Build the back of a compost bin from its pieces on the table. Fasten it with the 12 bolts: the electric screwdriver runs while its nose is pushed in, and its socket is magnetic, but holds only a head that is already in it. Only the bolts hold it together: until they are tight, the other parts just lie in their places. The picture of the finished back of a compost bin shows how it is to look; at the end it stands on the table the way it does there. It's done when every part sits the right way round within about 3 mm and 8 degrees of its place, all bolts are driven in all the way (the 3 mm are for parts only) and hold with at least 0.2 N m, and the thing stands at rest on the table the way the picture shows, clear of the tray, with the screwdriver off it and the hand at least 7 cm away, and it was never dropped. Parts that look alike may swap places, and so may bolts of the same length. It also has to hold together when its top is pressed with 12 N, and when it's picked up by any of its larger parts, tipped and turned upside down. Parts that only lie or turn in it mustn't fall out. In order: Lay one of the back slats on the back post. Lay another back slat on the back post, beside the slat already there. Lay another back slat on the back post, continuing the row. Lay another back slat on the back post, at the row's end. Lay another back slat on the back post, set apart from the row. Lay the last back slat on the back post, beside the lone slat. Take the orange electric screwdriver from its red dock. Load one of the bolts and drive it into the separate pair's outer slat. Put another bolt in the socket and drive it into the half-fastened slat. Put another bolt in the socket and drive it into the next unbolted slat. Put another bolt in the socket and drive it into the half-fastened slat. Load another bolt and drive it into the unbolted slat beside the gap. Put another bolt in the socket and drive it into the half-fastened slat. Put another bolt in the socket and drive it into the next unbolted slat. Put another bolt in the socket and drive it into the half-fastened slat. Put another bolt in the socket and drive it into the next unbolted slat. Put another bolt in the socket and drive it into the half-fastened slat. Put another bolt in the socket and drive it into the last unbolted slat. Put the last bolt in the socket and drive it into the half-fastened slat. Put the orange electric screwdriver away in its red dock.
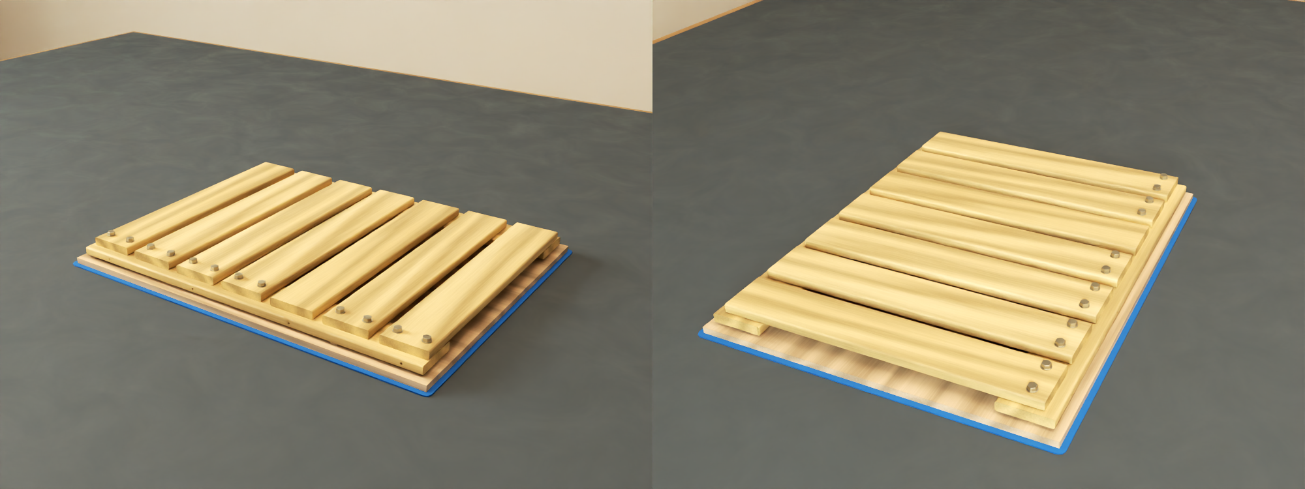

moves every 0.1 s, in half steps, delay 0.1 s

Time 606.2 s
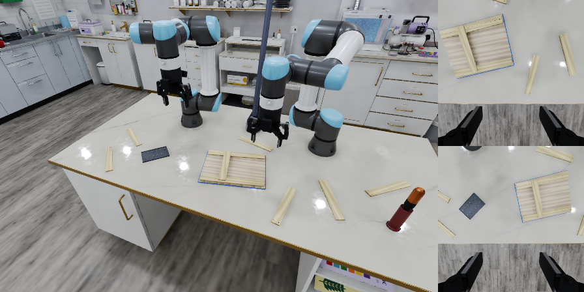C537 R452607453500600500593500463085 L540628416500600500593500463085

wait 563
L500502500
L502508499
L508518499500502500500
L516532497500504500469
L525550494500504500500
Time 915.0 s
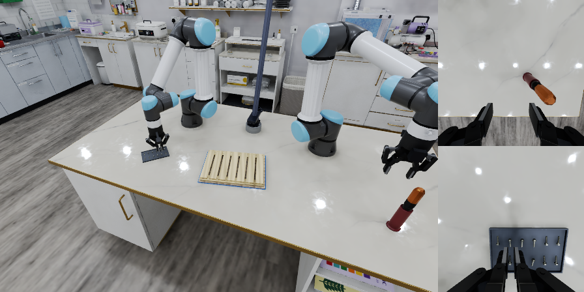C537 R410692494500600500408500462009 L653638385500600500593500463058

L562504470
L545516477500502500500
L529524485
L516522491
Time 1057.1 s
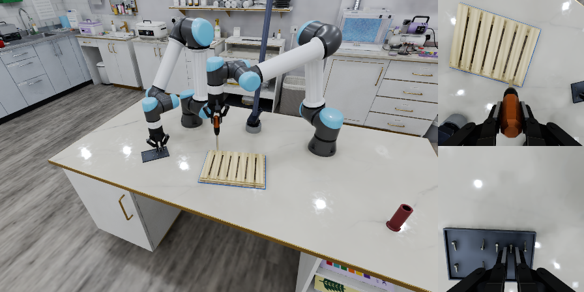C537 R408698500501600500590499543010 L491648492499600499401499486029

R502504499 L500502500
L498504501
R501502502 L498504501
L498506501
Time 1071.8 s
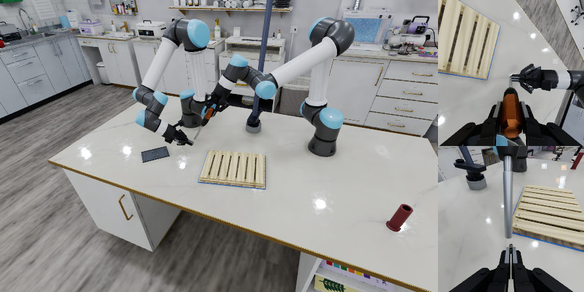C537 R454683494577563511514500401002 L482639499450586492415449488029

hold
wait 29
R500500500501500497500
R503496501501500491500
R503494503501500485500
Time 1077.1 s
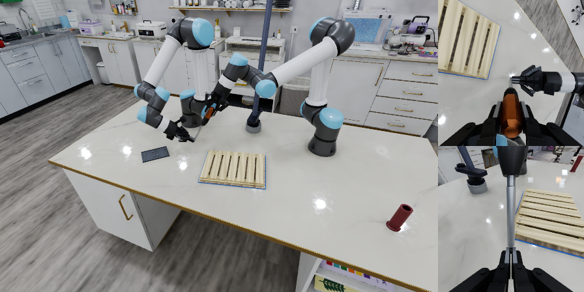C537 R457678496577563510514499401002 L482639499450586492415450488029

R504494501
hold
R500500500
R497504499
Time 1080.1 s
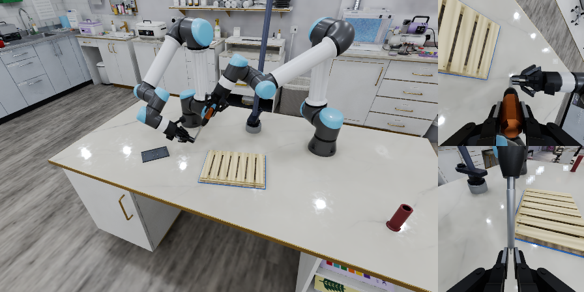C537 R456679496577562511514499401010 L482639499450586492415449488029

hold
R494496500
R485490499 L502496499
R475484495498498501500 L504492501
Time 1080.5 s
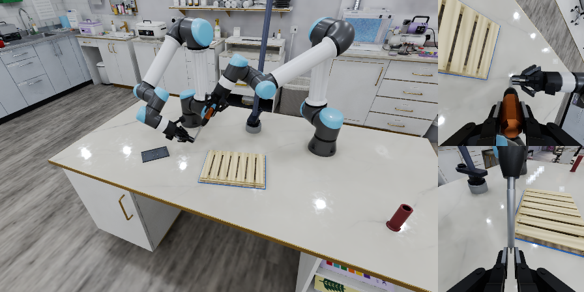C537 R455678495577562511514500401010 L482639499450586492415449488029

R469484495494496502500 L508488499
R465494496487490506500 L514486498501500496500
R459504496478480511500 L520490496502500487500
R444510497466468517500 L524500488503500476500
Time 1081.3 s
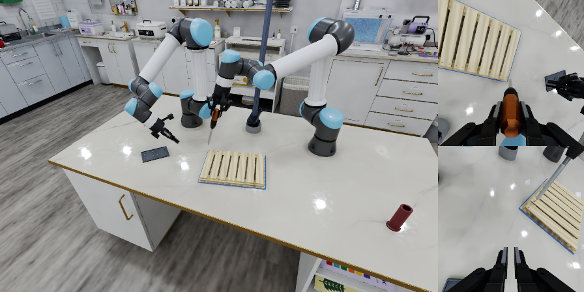C537 R430679494556582508558467426010 L492641494483598497403482486029

R408522496460436532500 L526532483505500469500
R408522494464434532500 L515524489502500480500
R410522493467432534500 L507512496501500491500
R408522496471428534500 L504504499
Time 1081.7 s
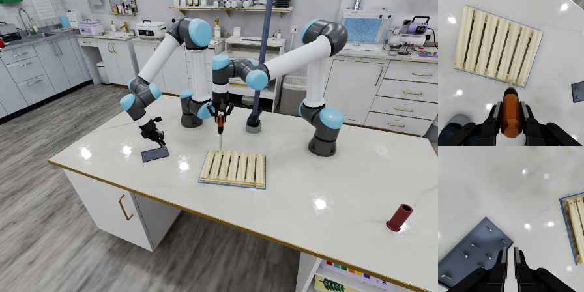C537 R410684492533594505591470473010 L496646491498600500401498486029

R408520496477428534500
R417516495483436533500
R429516495487444531500
R447522498491456526500 L500500500
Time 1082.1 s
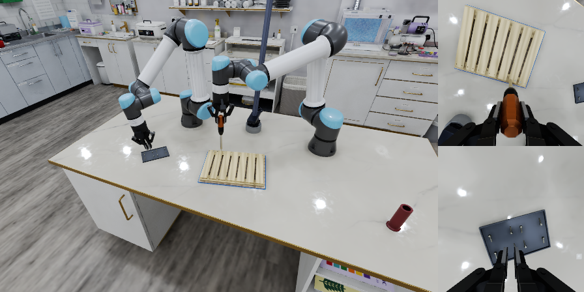C537 R392688491508600501597492524010 L496647491498600500401498486029

R466524498497470516500 L500500500499500498500
R480520498499484509500
R494514500498494507500
hold
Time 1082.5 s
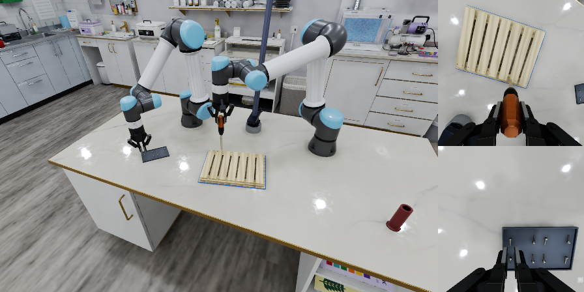C537 R387692491500600500592500538010 L496647491499600499401499486029

R500502500
R499500498500500500500
hold
R500500500
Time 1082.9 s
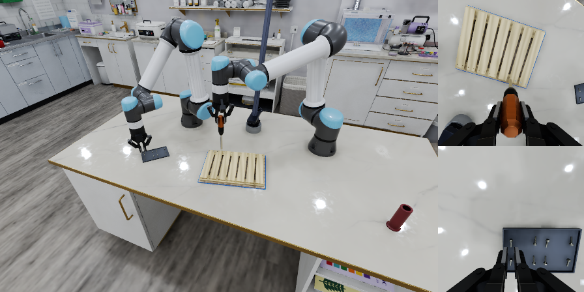C537 R387692491500600500592500538010 L496647491499600499401499486029

hold
hold
hold
hold
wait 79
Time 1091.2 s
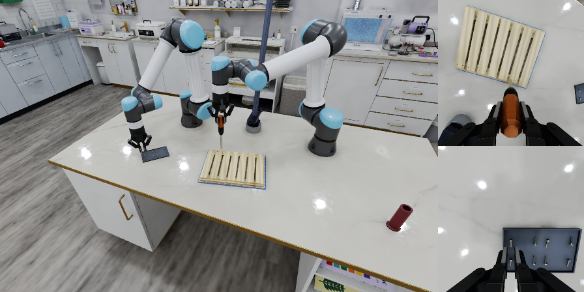C537 R387692491500600500592500538010 L496647491499600499401499486029

hold
hold
hold
hold
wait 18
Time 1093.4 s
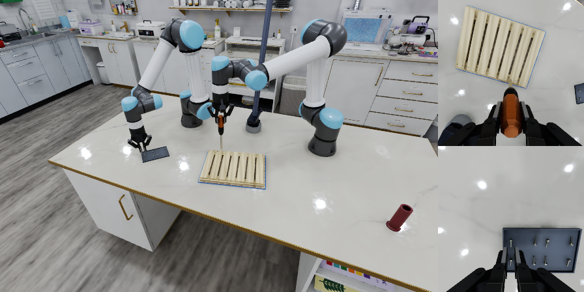C537 R387692491500600500592500538010 L496647491499600499401499486029

hold
hold
hold
hold
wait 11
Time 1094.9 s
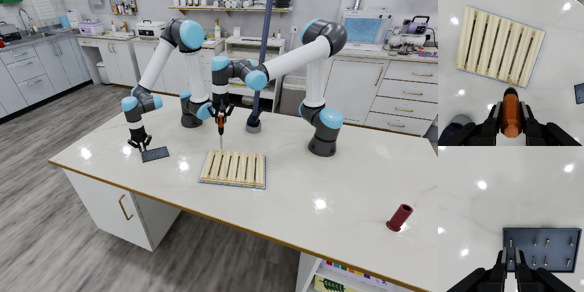C537 R387692491500600500592500538010 L496647491499600499401499486029

hold
hold
hold
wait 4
R500504500 L498500501
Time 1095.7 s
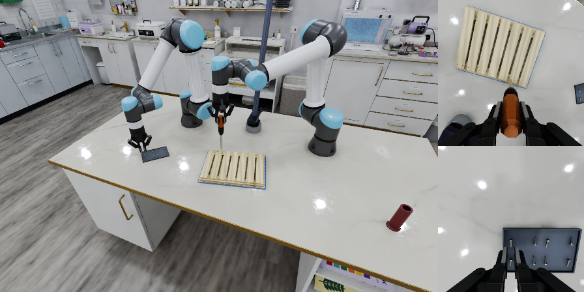C537 R387692491500600500592500538010 L496647491499600499401499486029

R502508499 L499504503
R502514499 L501506502
R502516499502500499500 L500506500
R503516501
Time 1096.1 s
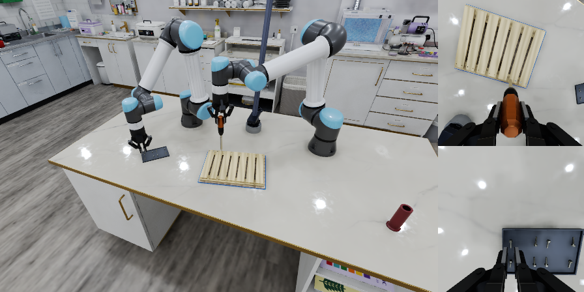C537 R387695491500600500592500538010 L496648492499600499401499486029

R502512499
R502508499
R499506498 L500500500
hold
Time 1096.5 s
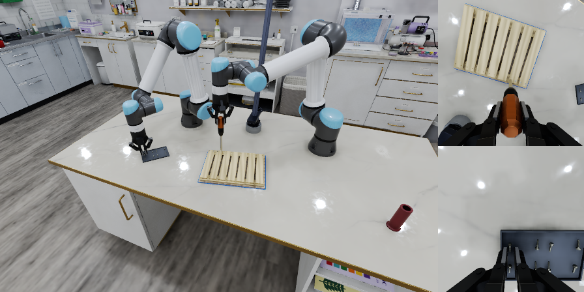C537 R387697491500600500592500538010 L496648491499600499401499486029

R502502499 L500500500
L500502500
R504502501 L500504500
R503502503 L500506500
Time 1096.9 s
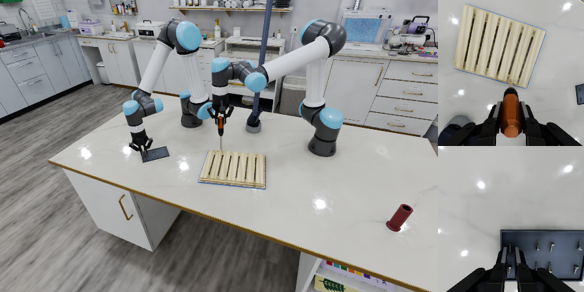C537 R387697491500600500592500538010 L496649492499600500401499486029

R505502503 L500506500
R503502501 L500506500
R500504500 L500504500
R500506500
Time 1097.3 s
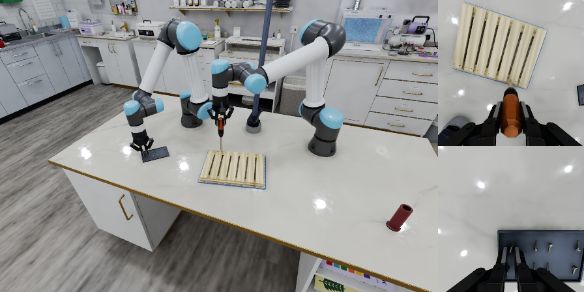C537 R388698491500600500592500538010 L496651492499600499401499486029

hold
hold
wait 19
R501504502500500500495 L500500500
R501504502500500500495 L500504500
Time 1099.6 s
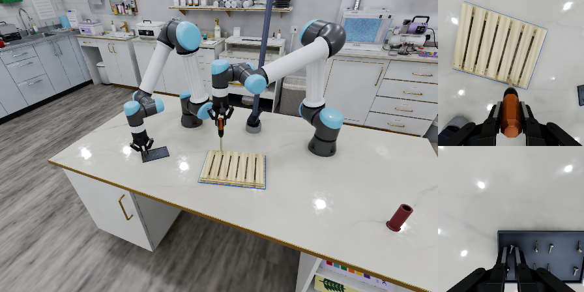C537 R388698491500600500592500538008 L496651492499600499401499486029

R500504500500500500492 L498508501
R500498500 L500512500
R500496500 L500512500
R500496500
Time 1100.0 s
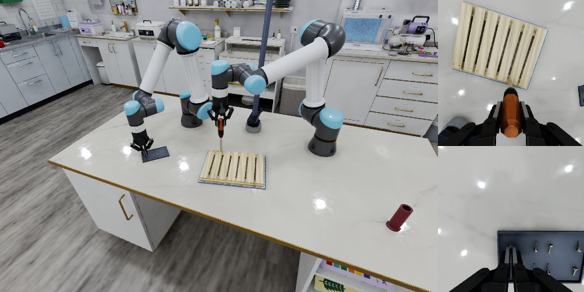C537 R388698491500600500592500538002 L496651492500600499401499486029

R502488499
R502472499499502498500
R506464498501506497500 L501508502
R516472499502514493500
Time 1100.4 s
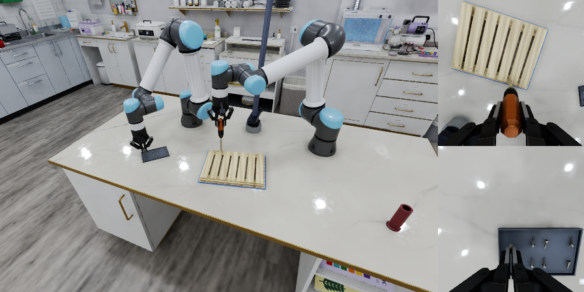C537 R389693491501600500593499536002 L496652492500600499401500486029

R532482500504526486500 L500508500
R549490503506540479500
R566496504510552474500
R581496504516562470500
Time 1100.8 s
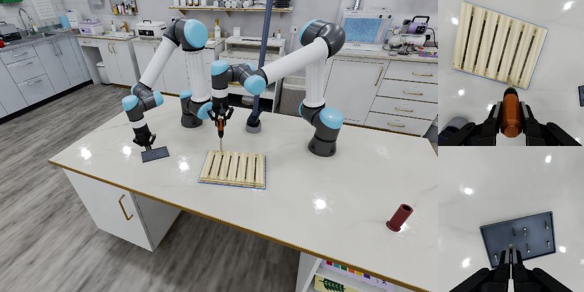C537 R399690492515599502599485508002 L496652492500600499401500486029

R592496504523570467500
R592494504527570466500 L500508500
R590492505531570465500
R594490504535570466500 L502508499
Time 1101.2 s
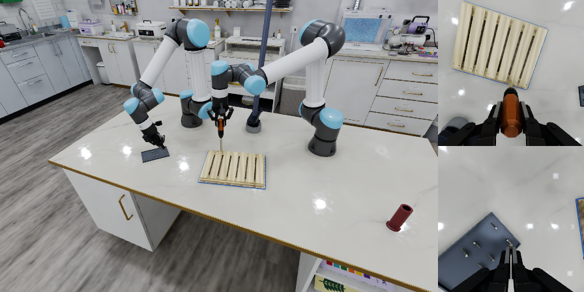C537 R419689493540591506582467453002 L496652492500600499401500486029

R592490504540564466500
R592490506544562467500
R590490505547558470500 L500508500
R585490502548552472500
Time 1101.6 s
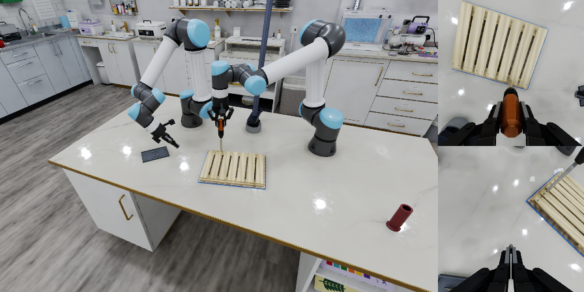C537 R439686494563577509543475413002 L496652491499600500401499486029

R576490501547544475500 L500508500
R559490500538534480500
R542490501525522486500 L500508500
R528490502514512491500
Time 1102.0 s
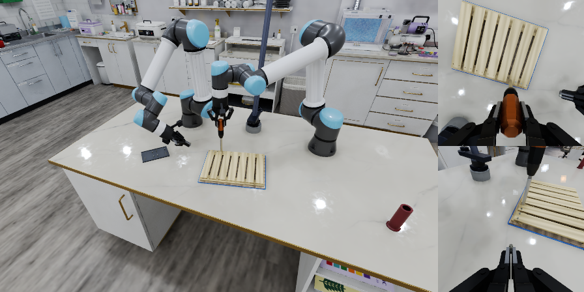C537 R452684494576564511517497401002 L496652491500600500401500486029

R515492500505506496500
R504496499501502497500 L500508500
hold
hold
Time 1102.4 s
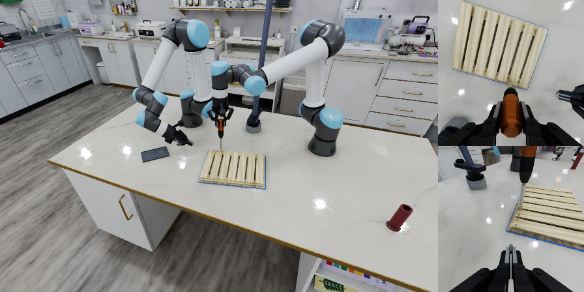C537 R454683494578562511514500401002 L496652491500600500401500486029

L503508501
hold
L500508500
hold
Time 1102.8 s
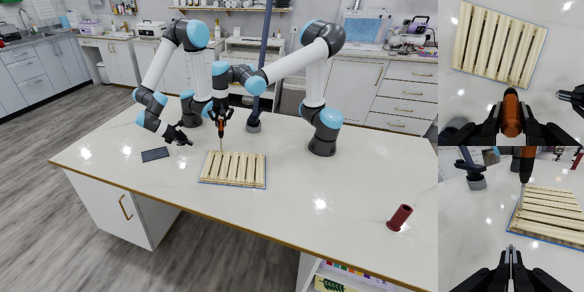C537 R454683494578562511514500401002 L496652492499600499401499486029

L500510500
hold
hold
hold
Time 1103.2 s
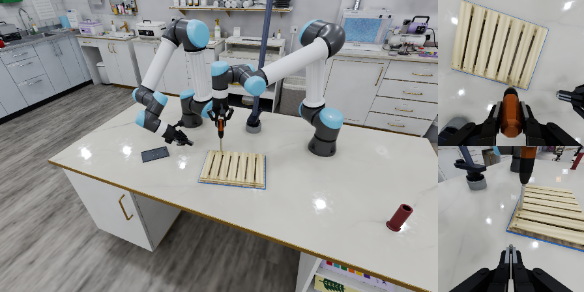C537 R454683494578562511514500401002 L496652492500600499401499486029

hold
hold
hold
hold
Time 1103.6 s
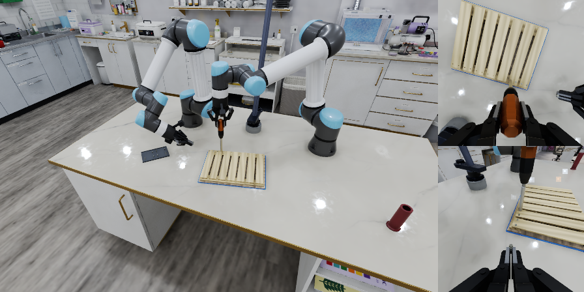C537 R454683494578562511514500401002 L496652492500600499401499486029

hold
L501508502
hold
L500510500
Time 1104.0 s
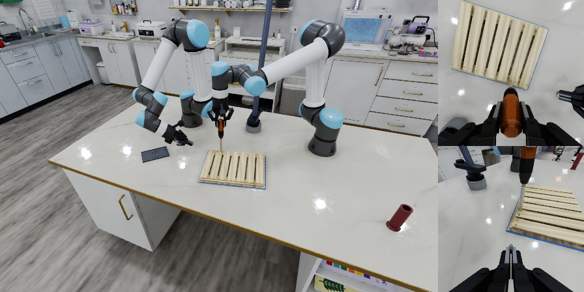C537 R454683494578562511514500401002 L496653492500600499401499486029

hold
L500508500
hold
hold
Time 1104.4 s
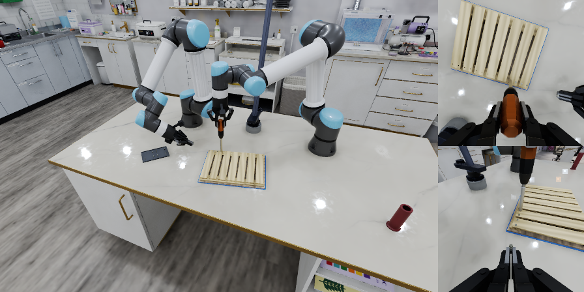C537 R454683494578562511514500401002 L496653492500600499401500486029

hold
hold
hold
hold
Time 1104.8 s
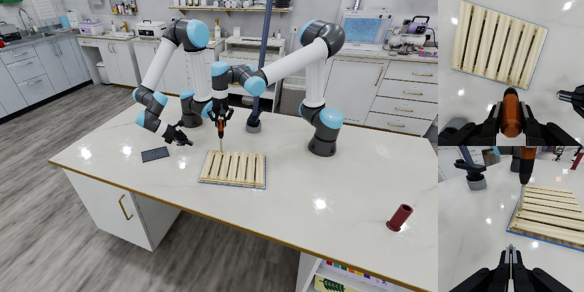C537 R454683494578562511514500401002 L496653492500600499401500486029

hold
L500508500
hold
hold
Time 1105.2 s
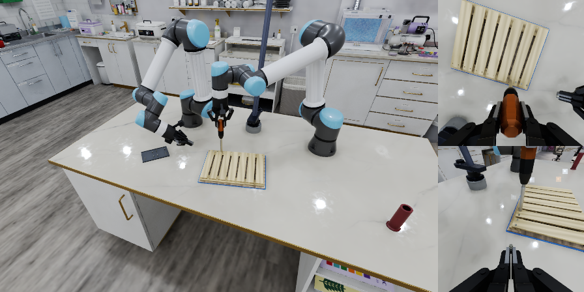C537 R454683494578562511514500401002 L496653492500600499401500485029

hold
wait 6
L500502500
L500498500
L502498499
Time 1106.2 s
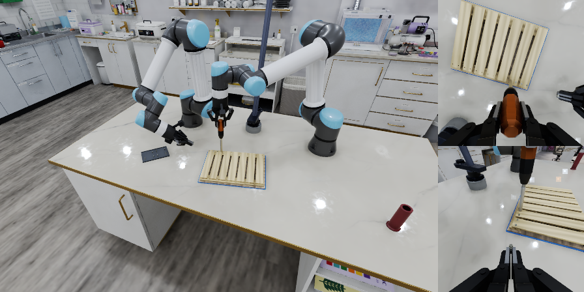C537 R454683494578562511514500401002 L496652492500600499401500486029

L502498499
L500496500
L500492500
L500486500
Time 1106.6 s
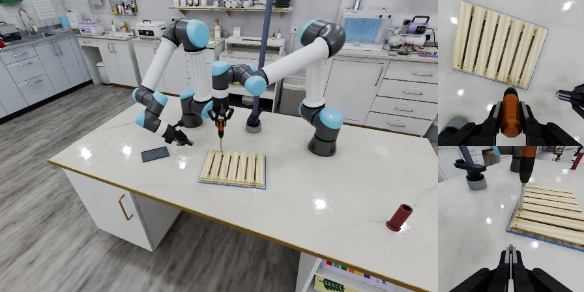C537 R454683494578562511514500401002 L496652492499600499401499486029

L498478501499500503500
L497474503499500504500
L492472507499500511500
L481472512497500522500
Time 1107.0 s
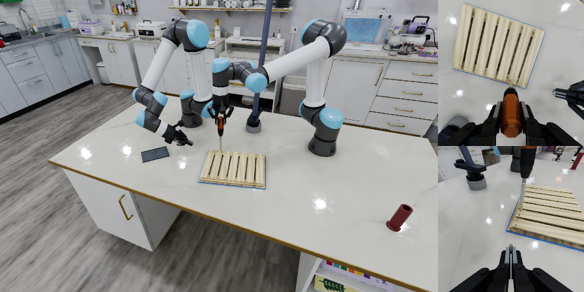C537 R454683494578562511514500401002 L495648492496600499401496486029

L471472520494500535500
L463468522493500544500
L459468524492500549500
L459476522493500544500
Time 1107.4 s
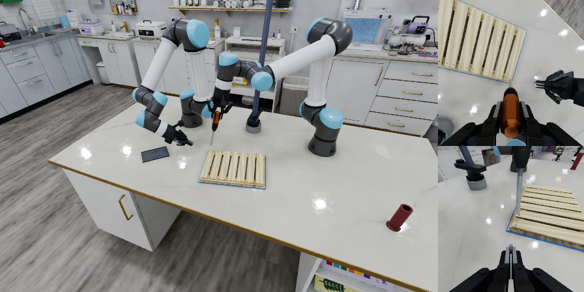C537 R454683494578562511514500401002 L489641496470595495406470486029

L466488517496500535500
L478498511498500521500
L489502506499500511500
L494502502
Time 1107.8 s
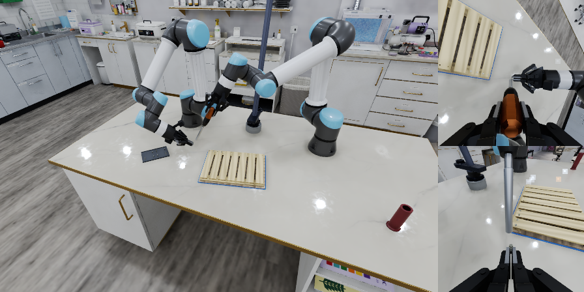C537 R454683494578562511514500401002 L482639499451587492414450487029

hold
hold
hold
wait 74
R503498503501500496500
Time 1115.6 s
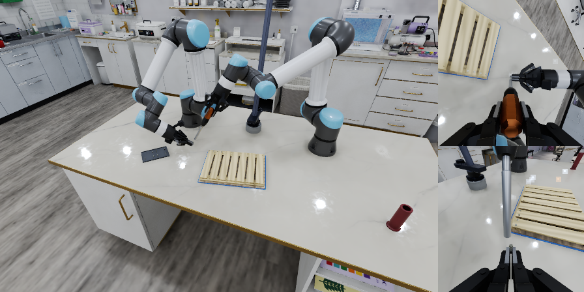C537 R454683494578562511514500401002 L482640499450586492415449487029

R504494505502500493500
R504492505501500489500
R506492506502500487500
R506492506503500489500
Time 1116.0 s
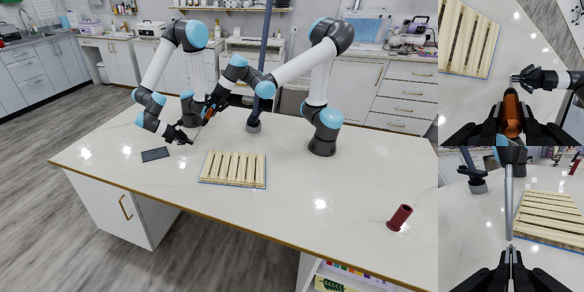C537 R455682495582556512514500401002 L482640499450586492415449487029

R503492503
R503494501
R503496501
R503496501499500498500
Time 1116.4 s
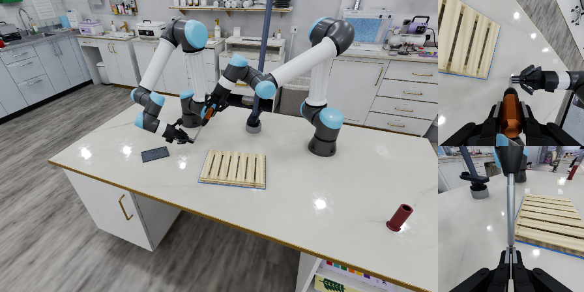C537 R456680496583554512514500401002 L482640499450586492415449487029

R503494501
R504496501
R506498500 L500500500498500501500
hold
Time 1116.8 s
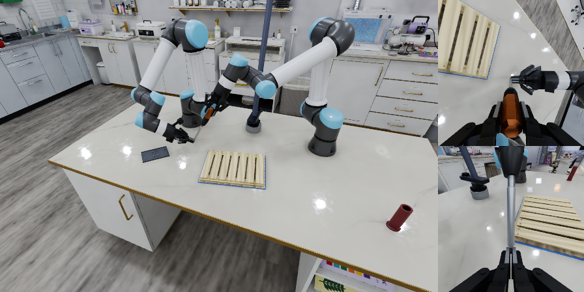C537 R456680496583554512514500401002 L482639500450586492415449488029

R504500501501500502500
R504498501499500509500 L499502498
R503496501497500518500
R500494500497500522500
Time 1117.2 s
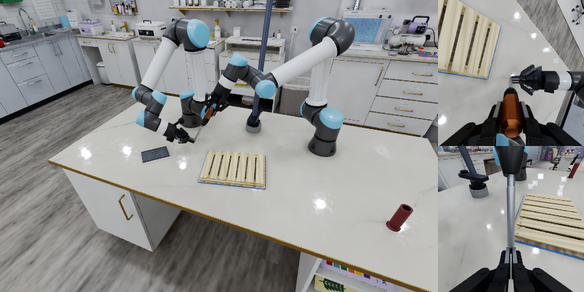C537 R457680496579560511514500401002 L482639499450586492414450488029

R502494499497500522500
R504494501498500513500
R504492501
R505490503
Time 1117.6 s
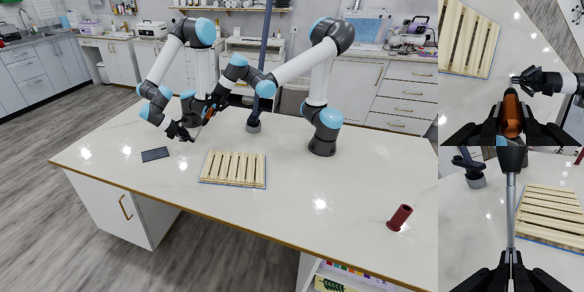C537 R457679496573568510514499401002 L482639499450586492414450488029

R507490502
hold
R504498501
R500502500
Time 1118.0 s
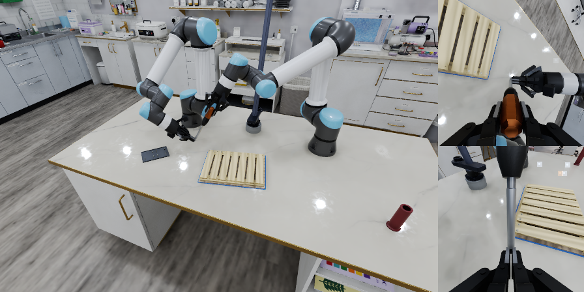C537 R457678496573568510514499401002 L483639499451587492414450488029

R496504499
hold
hold
hold
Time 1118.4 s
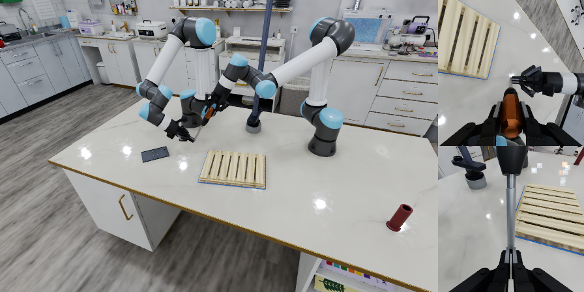C537 R457678496573568510514499401002 L482639499450586492415449488029

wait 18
R500502500
R500502500500500500514
R500502500500500500504
R500500500
